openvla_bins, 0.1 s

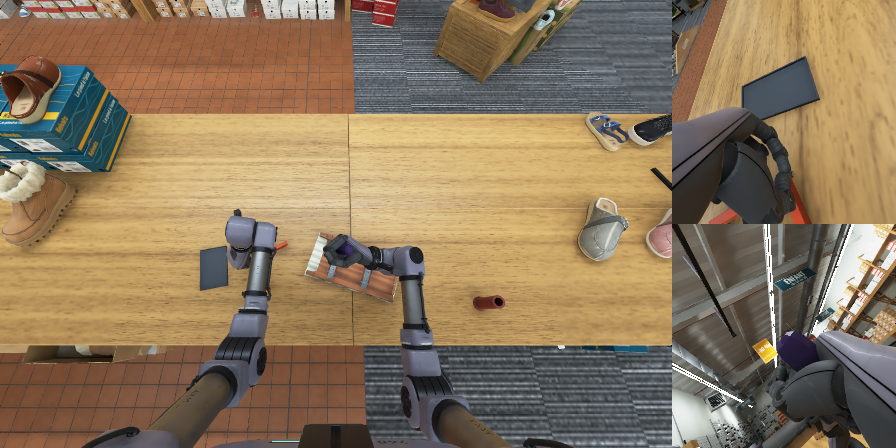R -34 95 597, -83 42 -36, -39 -91 -16, 0, tips 35 64 102, 21 39 66, 5 38 66, -11 34 62, -26 31 59. L -298 104 868, 28 19 94, 81 -58 -12, 0, tips 15 -39 107, 21 -51 109, 5 -44 66, -12 -42 58, -27 -39 53. Base. Head 0 69. Camera 1645, 0 -36 -93

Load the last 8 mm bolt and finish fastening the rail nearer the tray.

128 128 128 128 128 128 0 128 128 128 128 128 128 128 128 128 128 128 128 128 128 128 136 127 125 133 151 136 0 128 128 128 128 128 128 128 128 128 128 128 128 128 128 128 128 128 128 128 128
